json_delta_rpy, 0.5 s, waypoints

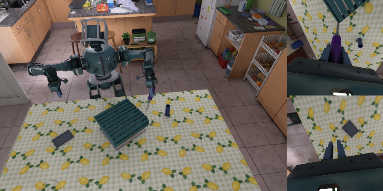R 390 -351 351, 0 0 -100, 99 -17 0, 14. L 637 272 383, 33 3 -94, -81 52 -27, 31. Base. Camera 1519 -70 1283, -69 22 -70, 32 95 -2

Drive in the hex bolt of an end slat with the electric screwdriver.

{"right": {"position": {"x": -0.2, "y": -0.2, "z": 0.0}}, "left": {"position": {"x": 17.7, "y": -37.8, "z": -2.6}, "rotation": {"roll": 15.2, "pitch": 5.4, "yaw": -33.6}, "grip": 0.01}}
